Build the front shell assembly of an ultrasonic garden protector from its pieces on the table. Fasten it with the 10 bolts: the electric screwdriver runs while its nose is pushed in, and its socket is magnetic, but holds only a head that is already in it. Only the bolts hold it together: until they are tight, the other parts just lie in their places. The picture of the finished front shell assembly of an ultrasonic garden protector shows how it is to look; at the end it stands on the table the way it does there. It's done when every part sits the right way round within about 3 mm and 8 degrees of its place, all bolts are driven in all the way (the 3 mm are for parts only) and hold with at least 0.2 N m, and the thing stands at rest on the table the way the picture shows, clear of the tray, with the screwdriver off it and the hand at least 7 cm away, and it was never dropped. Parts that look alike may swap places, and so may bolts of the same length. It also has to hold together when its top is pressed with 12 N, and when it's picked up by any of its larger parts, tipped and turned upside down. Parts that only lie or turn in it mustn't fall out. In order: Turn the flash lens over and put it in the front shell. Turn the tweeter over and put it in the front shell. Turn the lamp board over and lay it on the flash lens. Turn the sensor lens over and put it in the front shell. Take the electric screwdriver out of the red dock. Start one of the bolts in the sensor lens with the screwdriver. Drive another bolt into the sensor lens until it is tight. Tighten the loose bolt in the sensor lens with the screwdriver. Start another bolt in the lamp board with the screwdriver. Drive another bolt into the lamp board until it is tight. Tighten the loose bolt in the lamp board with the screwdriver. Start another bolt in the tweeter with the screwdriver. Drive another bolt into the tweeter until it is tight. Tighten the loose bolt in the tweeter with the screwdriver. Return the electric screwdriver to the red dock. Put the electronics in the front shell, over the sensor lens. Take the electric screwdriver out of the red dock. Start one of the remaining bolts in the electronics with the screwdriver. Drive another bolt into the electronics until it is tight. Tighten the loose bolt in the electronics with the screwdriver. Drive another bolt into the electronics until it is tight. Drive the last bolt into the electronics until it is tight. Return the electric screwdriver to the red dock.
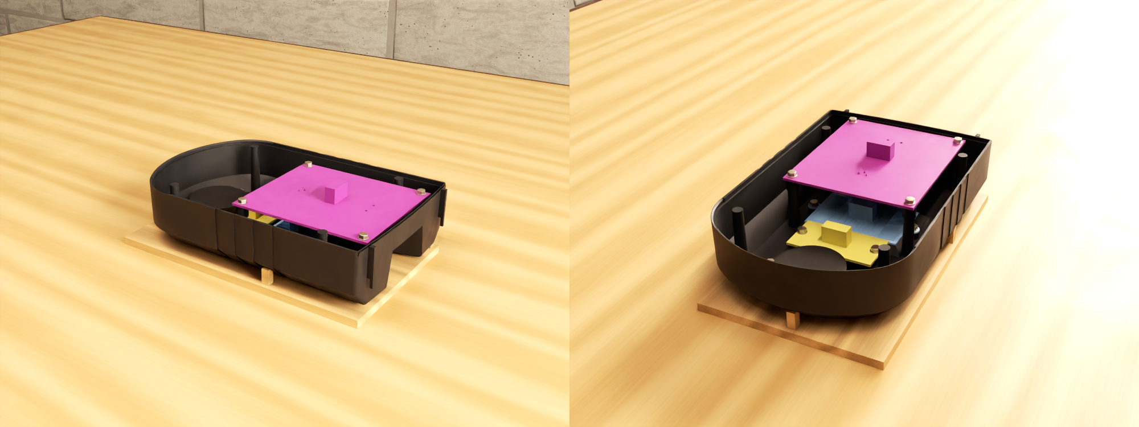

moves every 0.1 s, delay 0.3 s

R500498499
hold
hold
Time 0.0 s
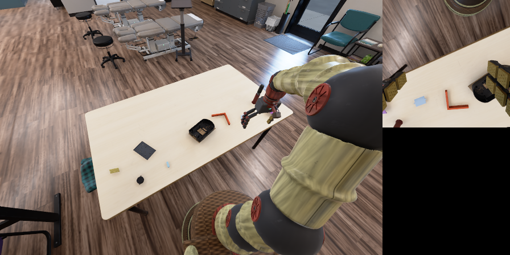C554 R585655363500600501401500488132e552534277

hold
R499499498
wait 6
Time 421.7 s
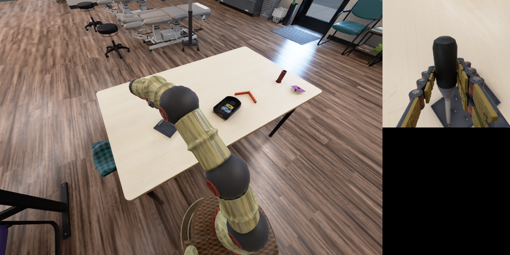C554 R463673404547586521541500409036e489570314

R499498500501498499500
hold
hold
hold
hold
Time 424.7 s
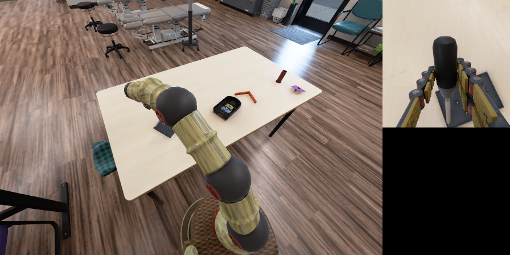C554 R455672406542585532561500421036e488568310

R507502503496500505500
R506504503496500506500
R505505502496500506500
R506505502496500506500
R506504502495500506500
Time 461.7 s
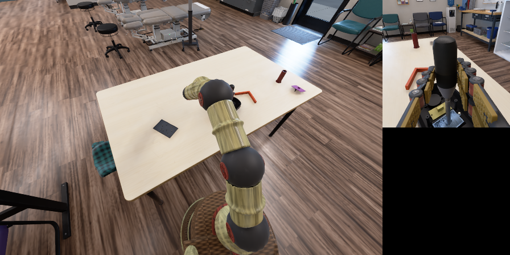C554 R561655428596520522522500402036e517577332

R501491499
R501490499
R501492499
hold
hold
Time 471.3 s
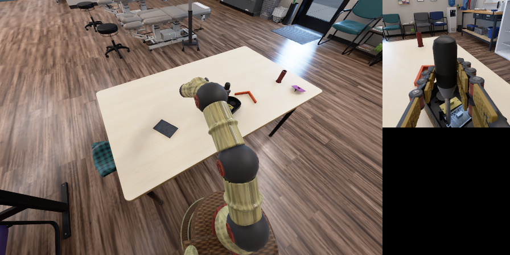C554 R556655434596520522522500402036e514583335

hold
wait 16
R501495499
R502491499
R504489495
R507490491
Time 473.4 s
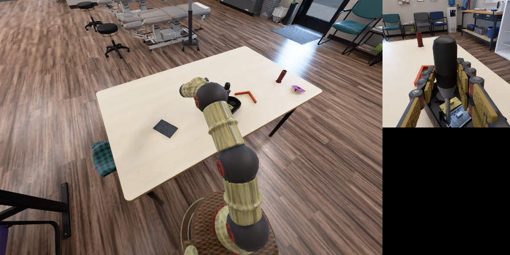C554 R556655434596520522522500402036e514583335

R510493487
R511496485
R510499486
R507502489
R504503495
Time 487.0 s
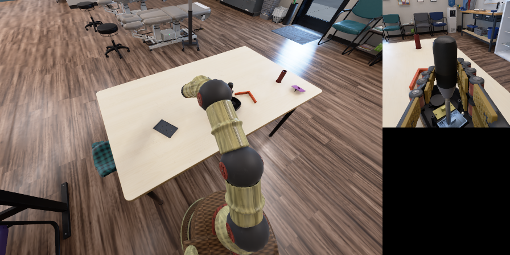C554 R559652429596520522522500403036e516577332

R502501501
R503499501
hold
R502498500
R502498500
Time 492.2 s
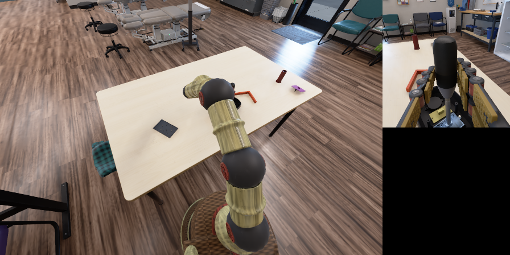C554 R562652428596520522522500402036e517576331

hold
hold
hold
hold
hold
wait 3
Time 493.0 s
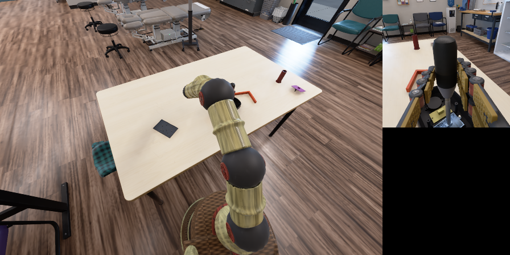C554 R562652428596520522522500402036e517576331

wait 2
R500498500
R498498502
R495498505
R492498509
R490498511
R491499510
R493502507
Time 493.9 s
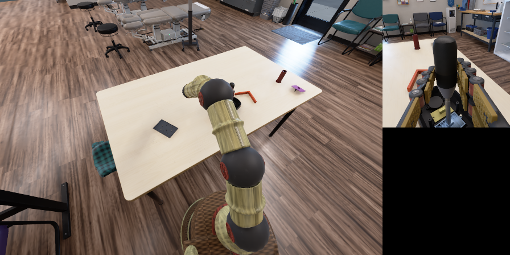C554 R560652429596520522522500402036e517577332

R497504504
R500505502
R501505500
R501502499
hold
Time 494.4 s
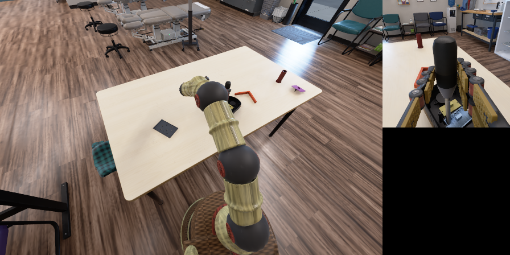C554 R556653434596520521522500402036e515582335

hold
hold
hold
hold
hold
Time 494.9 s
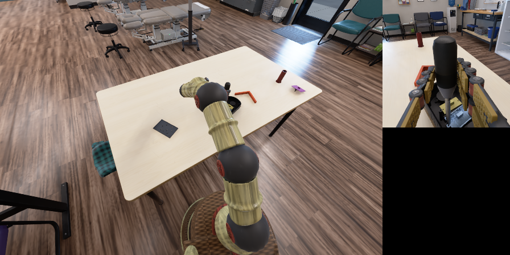C554 R556655434596520522522500402036e514583335

hold
hold
hold
hold
hold
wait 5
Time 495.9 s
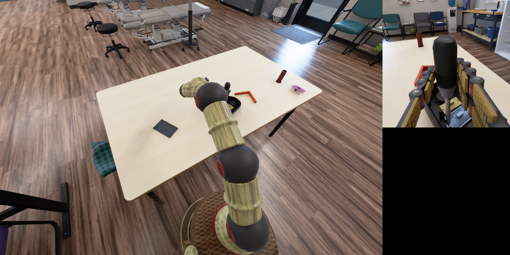C554 R556655434596520522522500402036e514583335

hold
hold
hold
hold
hold
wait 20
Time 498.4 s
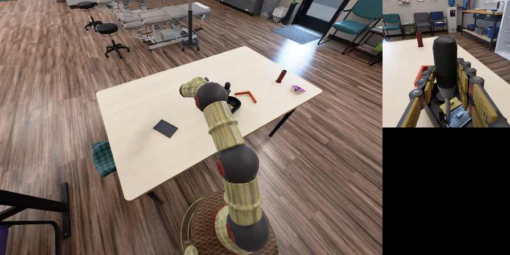C554 R556655434596520522522500402036e514583335

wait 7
R501495499
R502492498
R504490495
R506490491
R509493487
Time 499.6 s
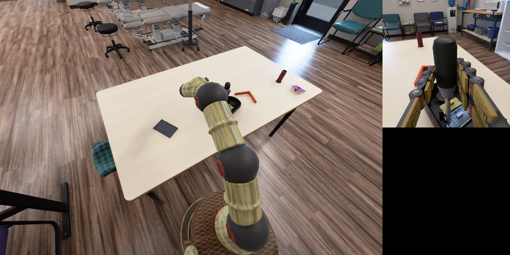C554 R556655434596520522522500402036e514583335

R511496485
R511499486
R508501489
R504503494
R502504497
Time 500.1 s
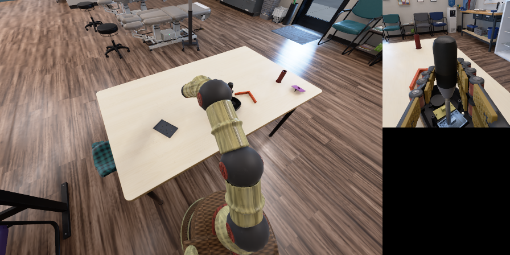C554 R560652429596520522522500403036e516578332

R502503500
hold
R502499500
R502498500
R502498500
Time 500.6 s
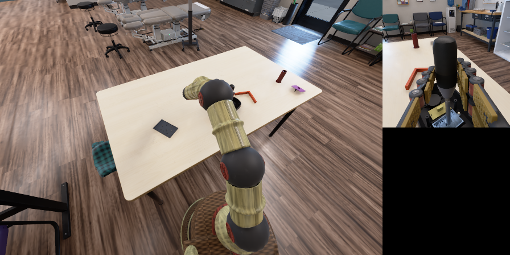C554 R561655428596520522522500402036e517577332

R502497500
R501495499
R501493499
R500491498
R501491499
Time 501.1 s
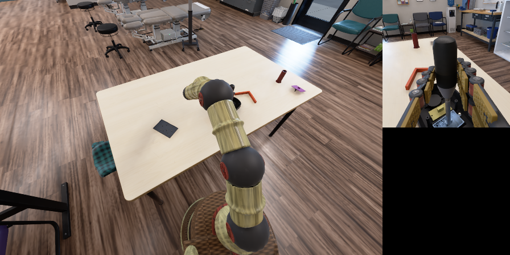C554 R562654428596520522522500402036e517577332

R501493499
hold
hold
hold
hold
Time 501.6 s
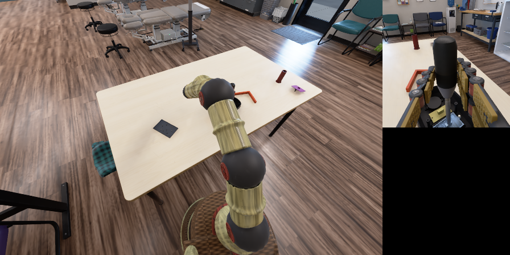C554 R561652428596520522522500402036e517576331

hold
hold
hold
hold
hold
hold
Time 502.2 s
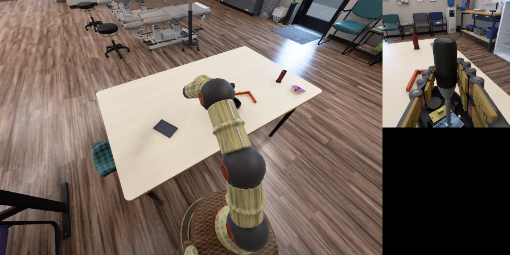C554 R561652428596520522522500402036e517576331

hold
hold
hold
hold
hold
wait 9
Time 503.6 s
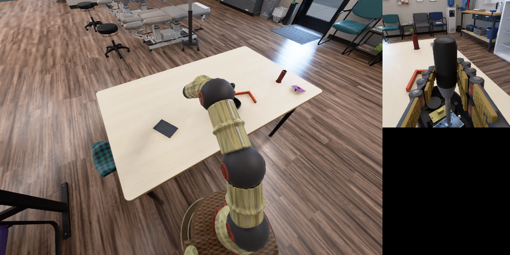C554 R561652428596520522522500402036e517576331

hold
hold
hold
hold
hold
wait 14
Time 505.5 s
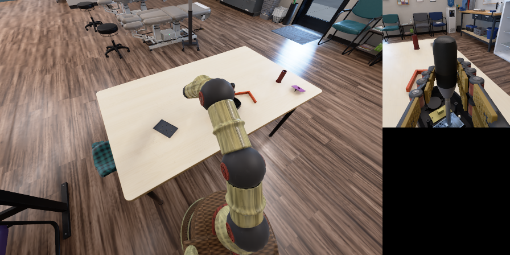C554 R561652428596520522522500402036e517576331

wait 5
R500498500
R498498503
R495498506
R492498510
R491499511
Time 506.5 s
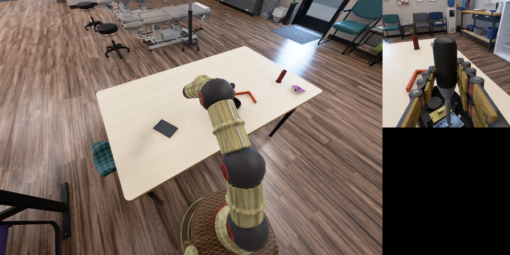C554 R561652428596520522522500402036e517576331

R491499511
R494502507
R497504504
R500506500
R501505499
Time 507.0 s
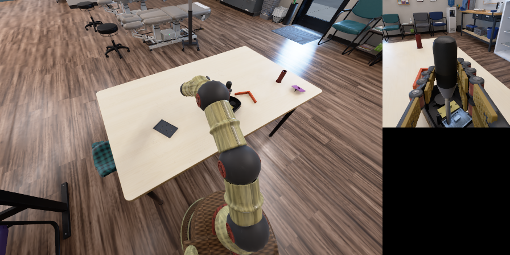C554 R557652434596520521522500402036e515580334

R501502499
hold
hold
hold
hold
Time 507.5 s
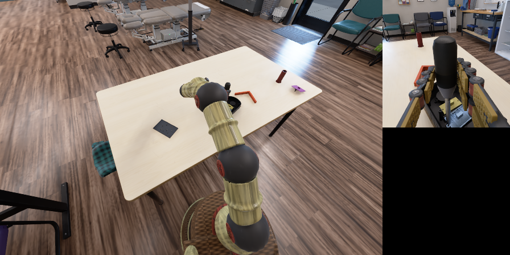C554 R556655434596520522522500402036e514583335

hold
hold
hold
hold
hold
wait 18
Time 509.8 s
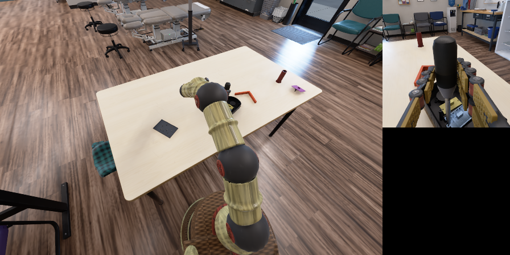C554 R556655434596520522522500402036e514583335

hold
hold
hold
hold
hold
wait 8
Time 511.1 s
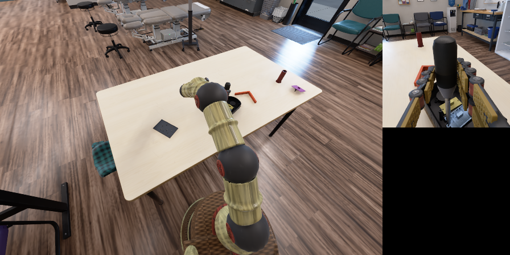C554 R556655434596520522522500402036e514583335

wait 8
R501495499
R501492499
R503490496
R506490492
R509492488
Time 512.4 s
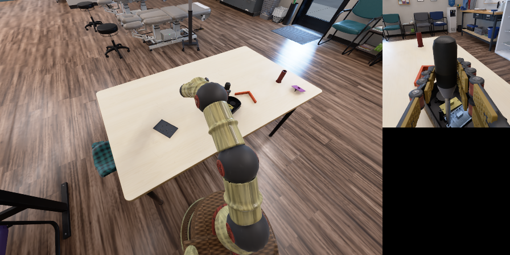C554 R556655434596520522522500402036e514583335

R511495485
R510498485
R508501488
R505502494
R503505497
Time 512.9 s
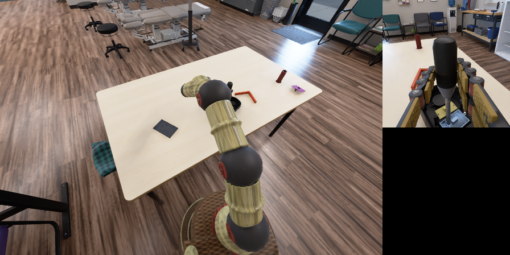C554 R559652431596520522522500403036e516578332

R502503499
R501501500
R502499500
R502498501
R503498500
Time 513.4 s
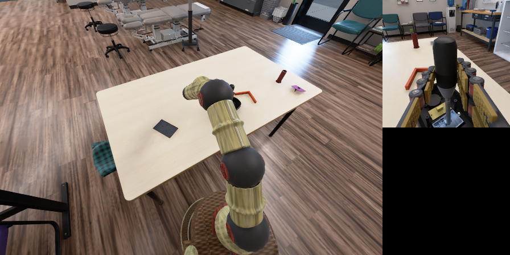C554 R561654428596520522522500402036e517577332

hold
R501496499
R500493499
R500491499
R501491498
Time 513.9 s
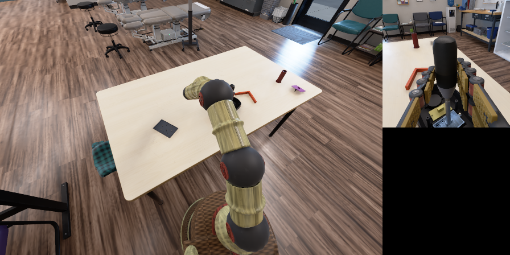C554 R562655428596520522522500402036e517578332

R501493499
R501495499
hold
hold
hold
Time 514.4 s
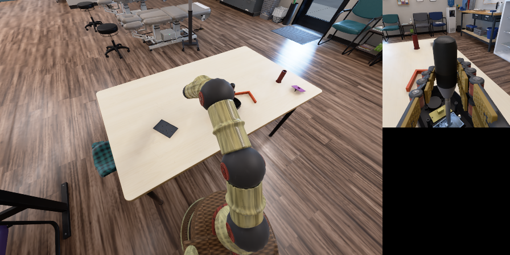C554 R561652428596520522522500402036e517576331

hold
hold
hold
hold
hold
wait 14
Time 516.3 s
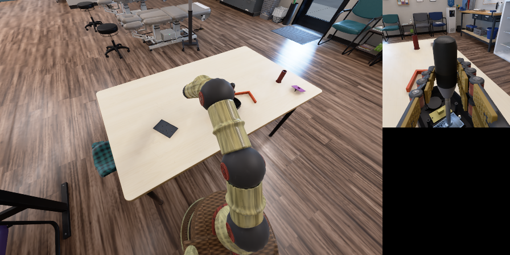C554 R561652428596520522522500402036e517576331

hold
hold
hold
hold
hold
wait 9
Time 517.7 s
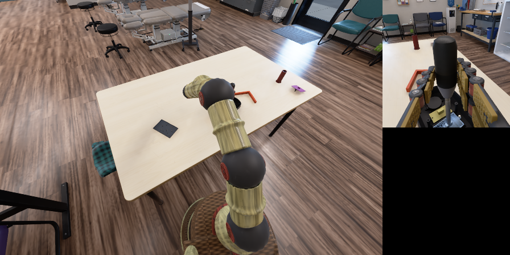C554 R561652428596520522522500402036e517576331

hold
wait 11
R500498501
R498498503
R494498507
R491498510
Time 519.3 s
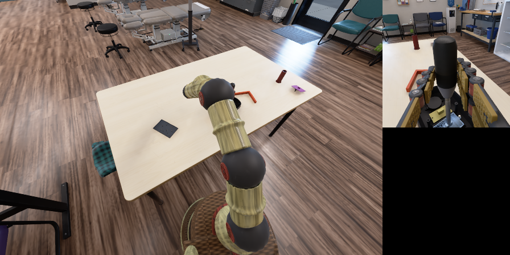C554 R561652428596520522522500402036e517576331

R490499511
R492500510
R495502506
R498504503
R500506500
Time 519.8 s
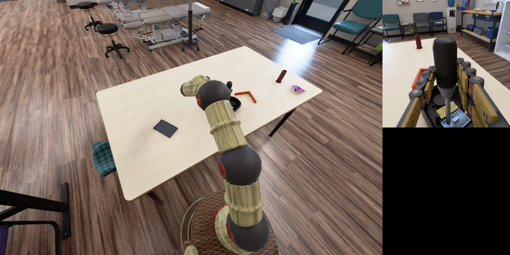C554 R557652433596520521522500402036e516579333

R501505499
hold
hold
hold
hold
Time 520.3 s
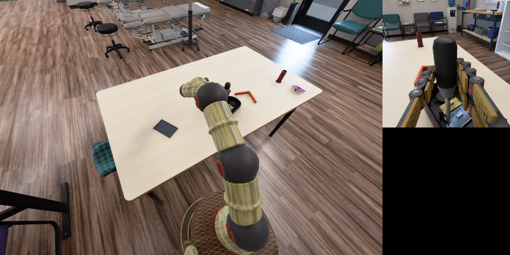C554 R556655434596520522522500402036e514583335

R501498499
hold
hold
hold
hold
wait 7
